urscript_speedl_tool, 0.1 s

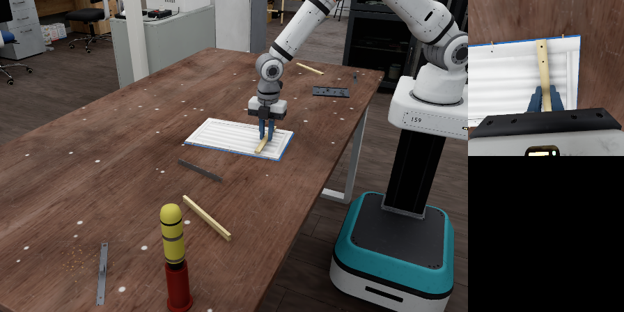R 102 579 1110, 0 100 0, 93 0 -36, 16. Base. Camera 603, 0 51 86, 100 0 0

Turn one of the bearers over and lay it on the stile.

speedl(in_tool([-0.004, 0.002, 0.012, 0.00, 0.00, 0.00]), a=5)
rq_move(255)
set_base([0.000, 0.000, 0.00])
